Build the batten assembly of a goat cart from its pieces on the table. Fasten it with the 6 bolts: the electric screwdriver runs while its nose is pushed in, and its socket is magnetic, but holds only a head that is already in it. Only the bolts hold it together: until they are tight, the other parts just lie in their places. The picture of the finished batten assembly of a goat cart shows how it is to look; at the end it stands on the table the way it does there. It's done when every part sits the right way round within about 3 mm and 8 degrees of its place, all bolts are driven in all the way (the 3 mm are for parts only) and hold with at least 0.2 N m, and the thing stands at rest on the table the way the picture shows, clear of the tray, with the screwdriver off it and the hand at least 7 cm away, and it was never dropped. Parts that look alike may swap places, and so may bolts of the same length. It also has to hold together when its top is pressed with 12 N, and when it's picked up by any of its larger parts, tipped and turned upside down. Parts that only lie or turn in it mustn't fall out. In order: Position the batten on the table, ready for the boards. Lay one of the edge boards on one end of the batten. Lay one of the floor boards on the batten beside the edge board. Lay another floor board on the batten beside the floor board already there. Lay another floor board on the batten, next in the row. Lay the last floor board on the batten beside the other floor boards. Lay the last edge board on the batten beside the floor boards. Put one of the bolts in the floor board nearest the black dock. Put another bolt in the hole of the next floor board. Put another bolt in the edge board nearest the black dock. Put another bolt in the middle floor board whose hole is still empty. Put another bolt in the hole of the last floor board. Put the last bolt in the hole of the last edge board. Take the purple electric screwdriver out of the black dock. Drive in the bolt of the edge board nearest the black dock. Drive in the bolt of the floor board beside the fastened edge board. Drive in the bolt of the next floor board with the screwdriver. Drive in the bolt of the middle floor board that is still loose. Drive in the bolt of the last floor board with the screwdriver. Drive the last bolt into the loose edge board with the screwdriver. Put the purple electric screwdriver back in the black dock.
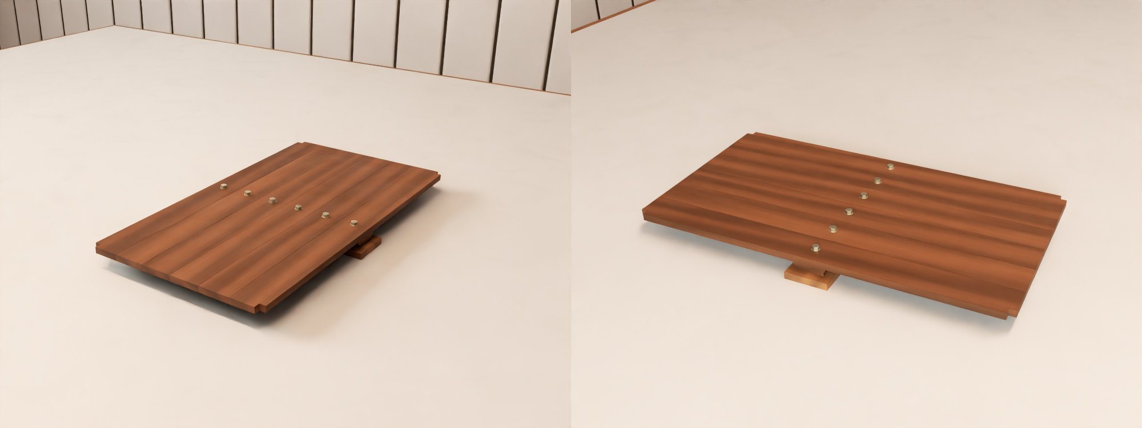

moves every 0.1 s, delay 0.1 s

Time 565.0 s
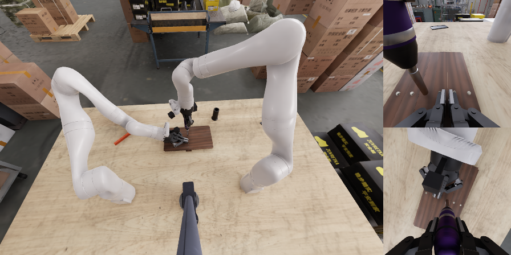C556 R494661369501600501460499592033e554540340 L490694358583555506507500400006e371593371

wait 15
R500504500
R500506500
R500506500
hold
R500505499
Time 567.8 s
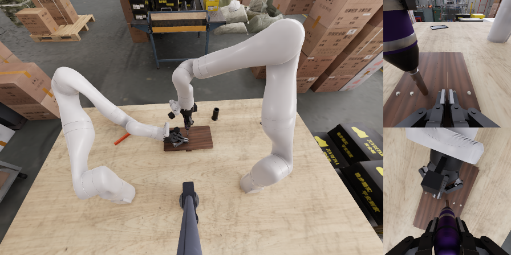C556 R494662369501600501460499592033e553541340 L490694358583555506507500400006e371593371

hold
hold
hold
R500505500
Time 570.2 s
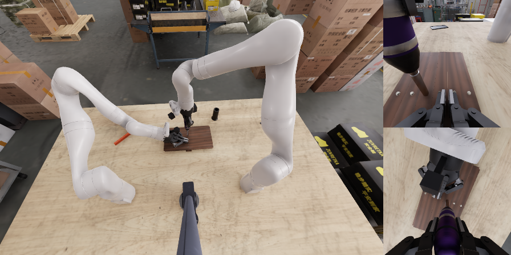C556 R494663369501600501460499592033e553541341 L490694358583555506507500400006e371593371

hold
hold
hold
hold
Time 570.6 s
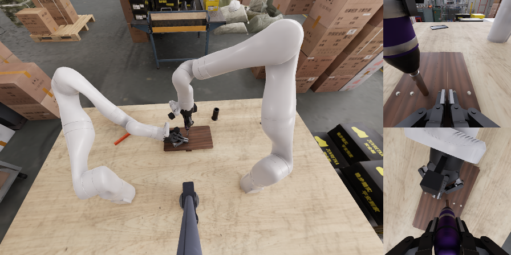C556 R494663369501600501460499592033e553541341 L490694358583555506507500400006e371593371

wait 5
R500501500
R500498500
R500495500
R500493499
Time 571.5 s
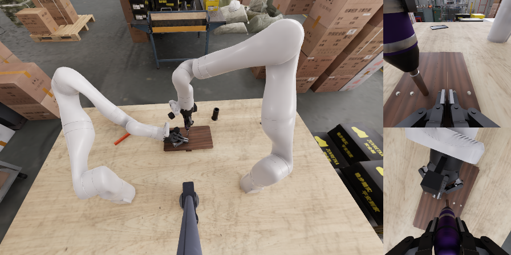C556 R494662369501600501460499592033e553541340 L490694358583555506507500400006e371593371

R500490499
R498489498499500499500 L500504500
R496494495500500496500 L499501500
R491497491500500494500 L497497500
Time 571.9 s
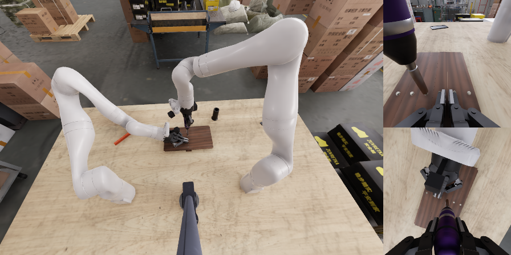C556 R494659368501600501461499592033e554540339 L490694358583555506507500400006e371593371

R491498490501500493500 L492494504
R493499492501500494500 L489492510
R495500494 L490495523
L495499530
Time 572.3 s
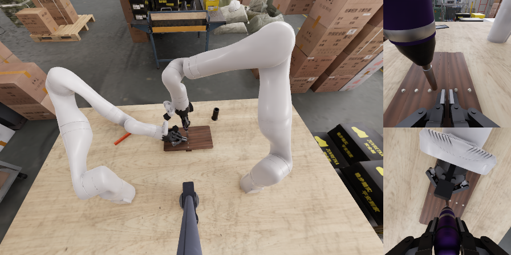C556 R490658365509600502461502592033e547542339 L488692360583556506507500400006e366592368

R500499501500500500500 L501502531
L506504522
R500499500 L508505512
L507507504
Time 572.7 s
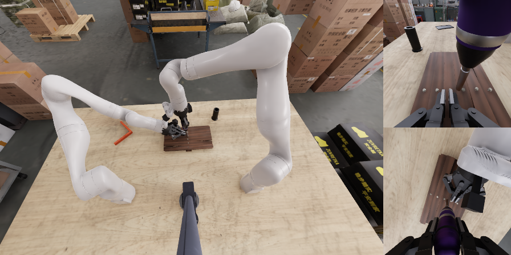C556 R490658364510599502461503592033e546542339 L488692371583556506507500400006e359599366

L504507500
L501505501
hold
hold
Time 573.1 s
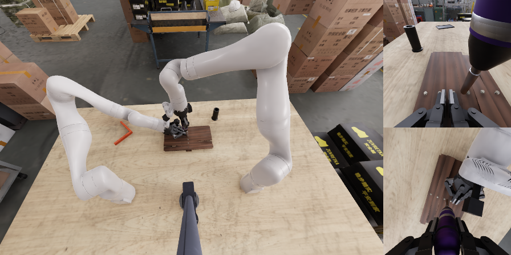C556 R490658364510599502461503592033e546542339 L490694372583556506507500400006e360601368

hold
hold
Le511492503
Le511492503
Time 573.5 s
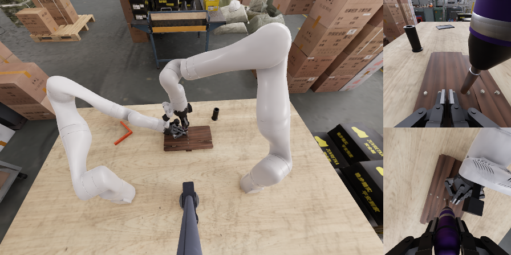C556 R490658364510599502461503592033e546542339 L489694372583555506507500400006e360601368

L500505500e509494503
hold
hold
hold
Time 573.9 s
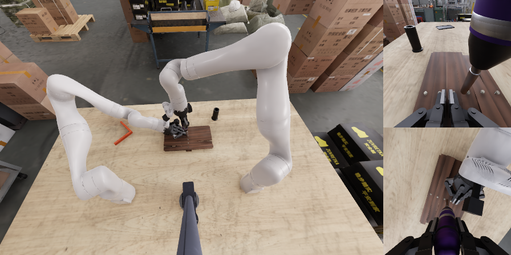C556 R490658364510599502461503592033e546542339 L490694372583555506507500400006e362600368

hold
hold
hold
hold
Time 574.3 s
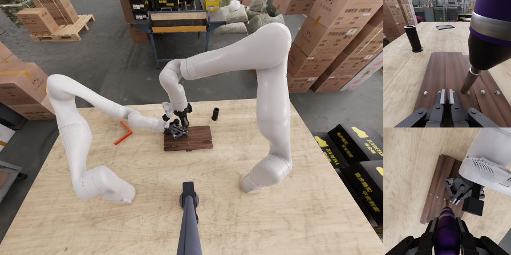C556 R490658364510599502461503592033e546542339 L490694372583555506507500400006e362600368

hold
hold
hold
hold
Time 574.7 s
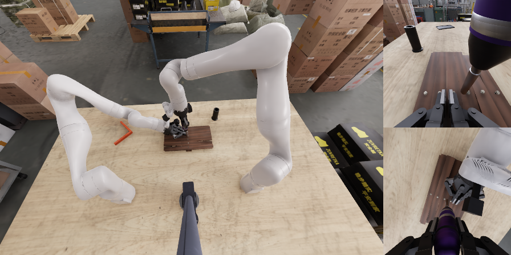C556 R490658364510599502461503592033e546542339 L490694372583555506507500400006e362599368

hold
hold
hold
hold
hold
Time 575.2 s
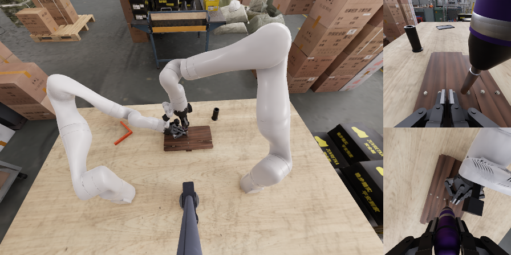C556 R490658364510599502461503592033e546542339 L490694372583555506507500400006e362599368

hold
hold
hold
hold
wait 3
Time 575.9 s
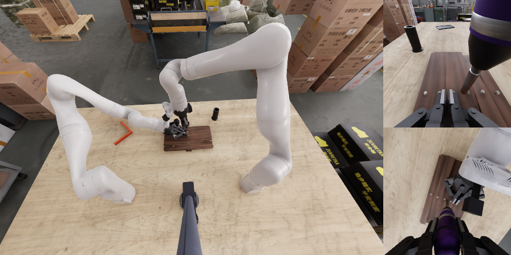C556 R490658364510599502461503592033e546542339 L490694372583555506507500400006e362599368

hold
hold
hold
L500505500
hold
